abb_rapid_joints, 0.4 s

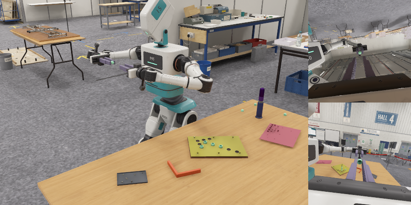R joints 71 60 -60 107 -20 47 -69, 436 -54 428, 0 100 0, 100 0 0, 18. L joints 77 65 -68 106 -12 51 -75, 435 83 429, 0 -100 0, 100 0 0, 26. Torso joints 332. Base. Camera 1414 1574 925, -58 -72 -38, -77 64 -2
T_ROB_R: MoveAbsJ [70.5,59.7,-59.7,107.5,-20.0,47.2,-68.9], vmax, fine, tool0;
T_ROB_R: g_MoveTo 18.5;
T_ROB_L: MoveAbsJ [77.2,64.7,-68.2,105.8,-11.8,51.2,-75.2], vmax, fine, tool0;
T_ROB_L: g_MoveTo 25.8;
Set_torso [332.5];
Set_base [0.0,0.0,0.0];

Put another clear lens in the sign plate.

T_ROB_R: MoveAbsJ [70.4,59.5,-59.7,107.0,-20.0,47.5,-69.0], vmax, fine, tool0;
T_ROB_R: g_MoveTo 0.0;
T_ROB_L: MoveAbsJ [77.3,64.5,-68.2,105.6,-11.9,51.3,-75.1], vmax, fine, tool0;
Set_base [-81.1,0.1,-0.1];
